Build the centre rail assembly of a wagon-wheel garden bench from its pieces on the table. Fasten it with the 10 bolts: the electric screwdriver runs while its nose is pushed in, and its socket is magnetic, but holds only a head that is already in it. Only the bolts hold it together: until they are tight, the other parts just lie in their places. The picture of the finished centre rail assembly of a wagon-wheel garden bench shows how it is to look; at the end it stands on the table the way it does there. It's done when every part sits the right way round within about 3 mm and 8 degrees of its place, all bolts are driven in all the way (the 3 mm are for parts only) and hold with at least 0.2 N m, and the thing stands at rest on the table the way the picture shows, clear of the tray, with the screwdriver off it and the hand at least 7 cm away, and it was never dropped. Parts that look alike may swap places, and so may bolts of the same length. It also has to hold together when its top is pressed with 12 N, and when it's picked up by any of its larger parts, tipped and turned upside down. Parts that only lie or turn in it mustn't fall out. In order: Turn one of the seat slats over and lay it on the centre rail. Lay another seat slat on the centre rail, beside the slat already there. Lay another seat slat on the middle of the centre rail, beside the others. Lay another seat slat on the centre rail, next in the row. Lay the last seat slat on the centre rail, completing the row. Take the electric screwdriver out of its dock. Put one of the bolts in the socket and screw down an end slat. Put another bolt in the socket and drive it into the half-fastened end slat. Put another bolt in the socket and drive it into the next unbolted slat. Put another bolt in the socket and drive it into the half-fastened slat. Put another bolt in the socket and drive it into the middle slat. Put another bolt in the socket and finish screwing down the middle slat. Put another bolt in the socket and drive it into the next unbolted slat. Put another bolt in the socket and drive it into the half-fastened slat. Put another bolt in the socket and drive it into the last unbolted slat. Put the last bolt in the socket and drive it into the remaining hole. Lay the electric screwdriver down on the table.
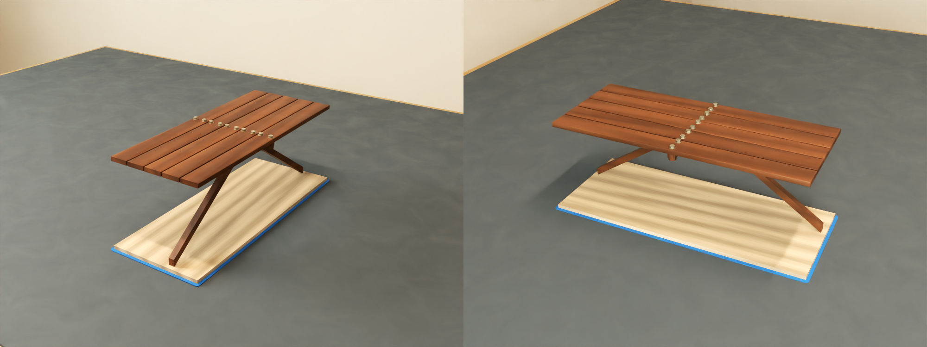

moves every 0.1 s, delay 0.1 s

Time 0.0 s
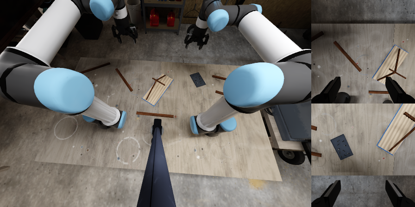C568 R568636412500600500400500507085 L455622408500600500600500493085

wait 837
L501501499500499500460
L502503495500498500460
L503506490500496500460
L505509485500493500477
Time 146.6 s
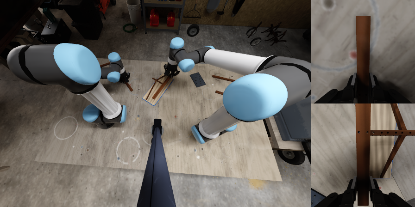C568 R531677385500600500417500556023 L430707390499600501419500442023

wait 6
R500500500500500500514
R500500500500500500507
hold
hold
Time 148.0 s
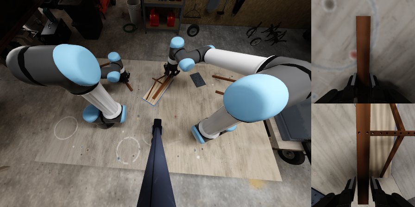C568 R531676385500600500417500556030 L430705389499600501419500442023

R499478500501500501500 L501474501
R499473500501500502500 L503468501498498500500
R497469500505500507506 L507464502492494500500
R493466501511501516500 L513459504484488500500
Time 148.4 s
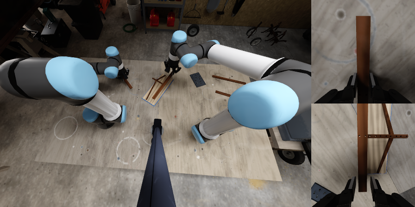C568 R530664385495600504418494556035 L432692390500600497421498439023

R490467501516501523500 L519458504477482501500
R489471502519501526500 L522460504472479501500
R489472503521502528500 L524462505469478500500
R489473503520502528500 L525465506469478500500
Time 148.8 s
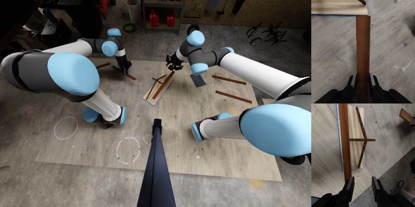C568 R526650385461587530429451550036 L441674391505592462442471424023

R489472502520501528500 L525466506469477500500
R489471502521501528500 L525465507469476500500
R490471502521501528500 L525465508469476500500
R490473501520501528500 L525466508470477500500
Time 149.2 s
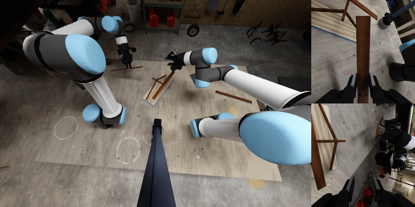C568 R521637386434553553457415531036 L452658394522569431469438428023

R489473501520500528500 L525466508470478499500
R487474503520500527500 L525465509470477499500
R483479507517500524500 L525464510469476499500
R478487511512499517500 L526463510469476499500
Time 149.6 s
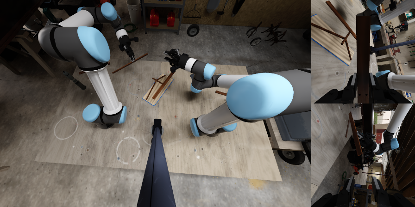C568 R516626388424511564491401506036 L463643397548538421490412453023

R477495515507499509500 L527465509469477499500
R479499516 L528465508470476500500
R483500514501499502500 L528470503474479500500
R488501511 L530479494482485499500
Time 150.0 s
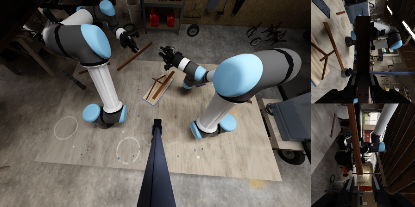C568 R507624394422501563499400500036 L475628399572508431501401490023

R493501508 L530489487489491499500
L525495485
L518500488
L513501491
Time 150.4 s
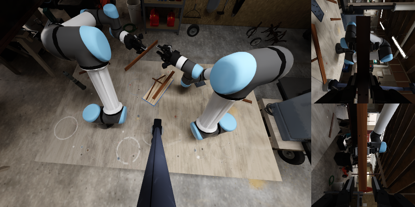C568 R506624396422501563499400500036 L486625394577500436500400500023

L508501494
L504500497
hold
hold
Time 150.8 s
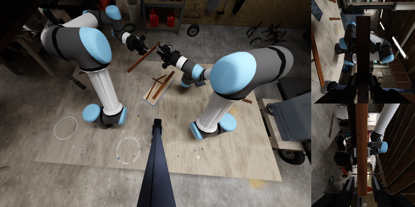C568 R506624396422501563499400500036 L488625392577500436500400500023

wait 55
R499500501
R497501502
R496501503
R495501504501500500500
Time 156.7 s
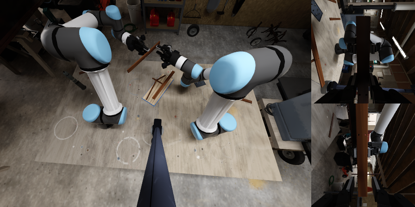C568 R505625396422501563499400500036 L488625392577501436500400500023

R494501505
R494500505
R494500505
R494501504
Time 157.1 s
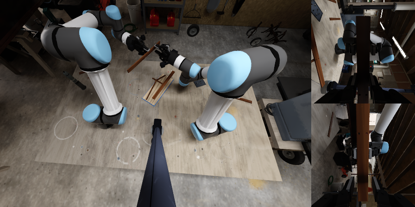C568 R502625398422500563499400499036 L488625392577501436500400500023

R495500504
R497499503
R498500502500500500480
hold
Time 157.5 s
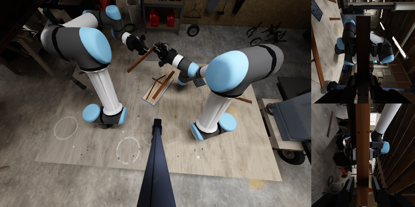C568 R500625400422500563499400499036 L488625392577501436500400500023

hold
R500500500
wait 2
R500500500500500499490
hold
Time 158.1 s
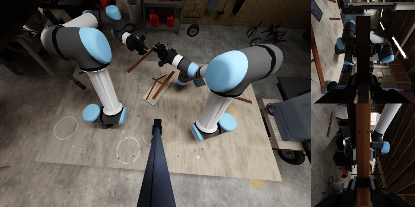C568 R500625400422500563499400499023 L488625392577500436500400500023

hold
R500500500500500500500
hold
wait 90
L500500500499500500514
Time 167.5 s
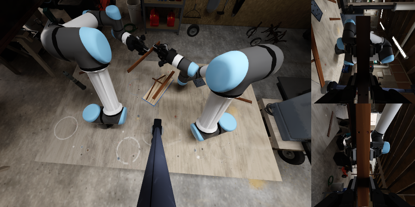C568 R500625400422500563499400499023 L488625392577500436500400499023

L500500500499500500511
L500500500500500500500
R502500498 L498500502
R505500496 L495501504
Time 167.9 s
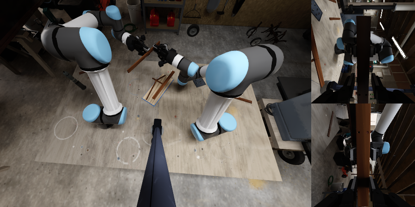C568 R500625400422500563499400499023 L488625392577500436500400500034

R510501493499500499500 L490501508
R514502490498500498500 L485500512
R514507491495500492500 L480501515501500500500
R511513494490501485500 L475503518502501501500
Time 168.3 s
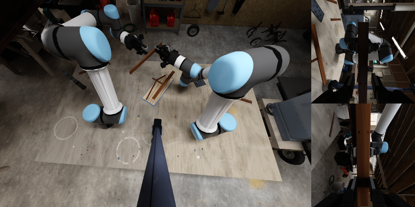C568 R505626396422504563496400501023 L483625396577500436500400500034

R510519497485501478500 L469507518505502504500
R510523497482501474500 L464513516508502507500
R511525496480501471500 L459518514511503509500
R511525495480502470500 L456521513513504510500
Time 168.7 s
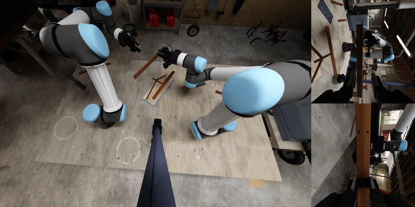C568 R509634395429540558466408521023 L468629404575512435507401491034

R512525494479502469500 L454523512515505511500
R513525494479501468500 L455523512515505512500
R513523495480501469500 L455523512515504512500
R512523495480501469500 L454523513515504512500
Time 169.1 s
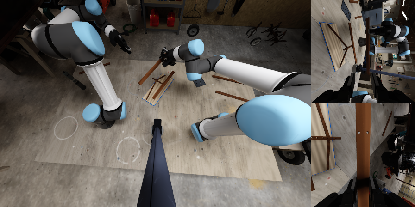C568 R514646394457581540432442545023 L449639410568536436521407470034

R512523495480501470500 L454522512515505512500
R512525496481501470500 L453522512515505512500
R509528497485501476500 L453522512515505512500
R505531498490501485500 L454523512515505512500
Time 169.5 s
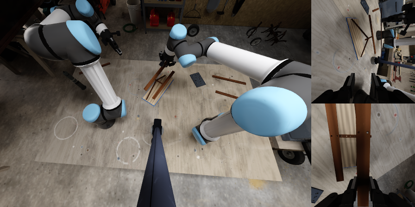C568 R519655392492598518419483555023 L431648414558556441531418452034

R502529500495500493500 L455522512515504512500
R501525500 L454522513515504513500
R500518500 L455521513515504513500
R500513500500500500500 L455521514515505512500
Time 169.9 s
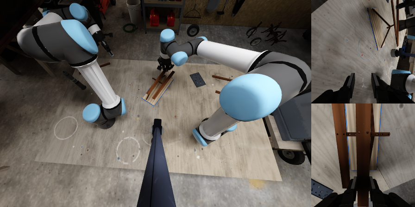C568 R520669391506599508417500556023 L408659421542578454541439433034

R500507500 L456520514515505512500
R500503500 L454520514516504512500
L454520513516504512500
L454522513515505513500
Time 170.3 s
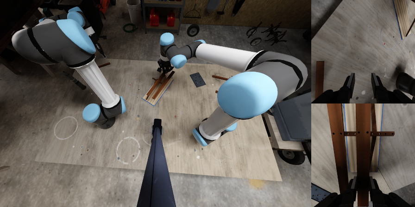C568 R520671391506599508417501556023 L391666426528590468544458421034

L454521514515505513500
L455521514515504512500
L458523512514504511500
L462528511513504511500
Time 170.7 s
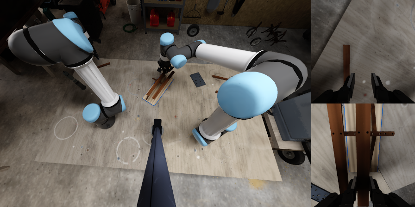C568 R520671391506599508417500556023 L369677433509599489544486411034

L473532508510502508500
L487534504506501504500
L496531501
L500527500
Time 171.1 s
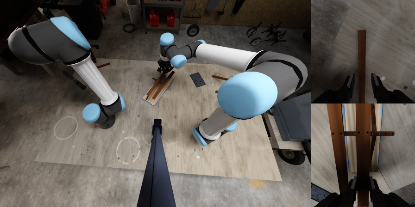C568 R520671391506599508417501556023 L359690436501600500541499409034

L501520500
L501513500
L501507499
hold
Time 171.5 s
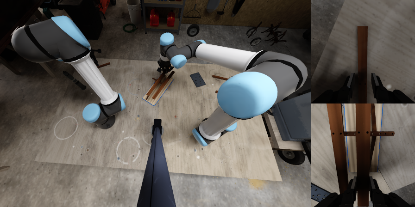C568 R520671391506599508417501556023 L359698436500600500541500409034

hold
L500500500
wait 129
R501500500
R502502498
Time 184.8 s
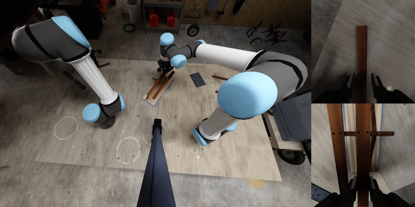C568 R520671391506599508417501556023 L359698436500600500541500409034

R504503497
R506503496
R507503496
R506503496
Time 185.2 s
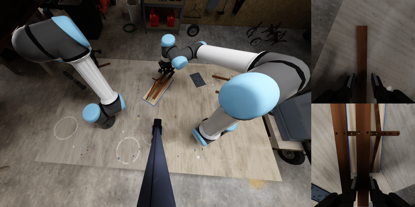C568 R522672390506599508417501556023 L359698436500600500541500409034

R506503496
R505503496
R504503497
R502503498
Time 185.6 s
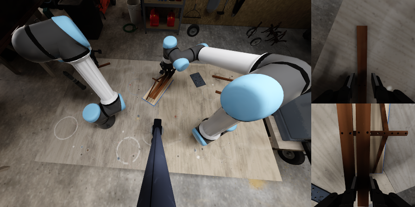C568 R525674388506599508417500556023 L359698436500600500541500409034

R502502499
R501502500
hold
R500501500
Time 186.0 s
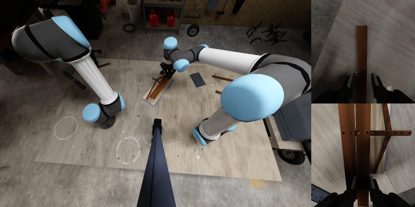C568 R525675388506600508417501556023 L359698436500600500541500409034

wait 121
L499501500
L498503500
L498504500
L498504500500500501500
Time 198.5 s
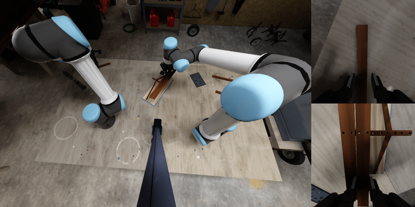C568 R525675388506600508417501556023 L359699436500600500541500409034

L498504500
L498505500
L498505500
L499505500
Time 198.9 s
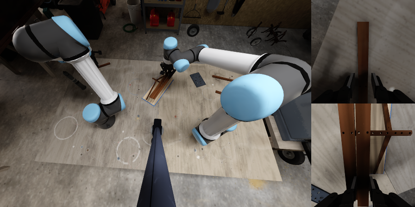C568 R525675388506600508417501556023 L358701436499600500541501409034

L500505500
L500506500
L500506500
L500506500
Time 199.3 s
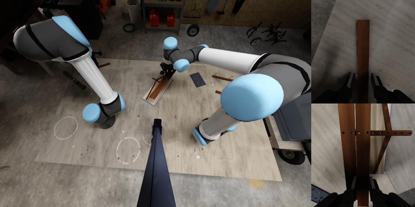C568 R525675388506600508417501556023 L358704436499600500541501409034

L500506500
L500506500
L500505500
L500504500
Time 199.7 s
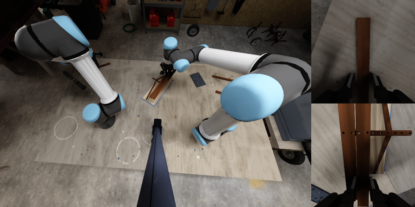C568 R525675388506600508417501556023 L358706436499600500541500409034

L500503500
L500503500
L500503500
L500500500500500500480
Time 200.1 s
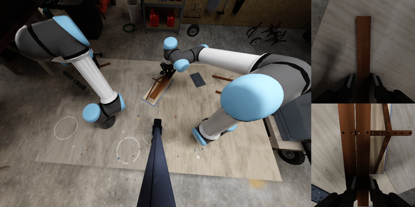C568 R525675388506600508417501556023 L358707436499600500541501409034

hold
hold
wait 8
R500500500500500500514
R500500500500500500507
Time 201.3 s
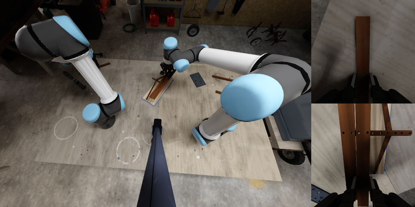C568 R525675388506600508417501556023 L358707436499600500541501409023

hold
hold
R500499500 L500500500
R500495500 L500496500
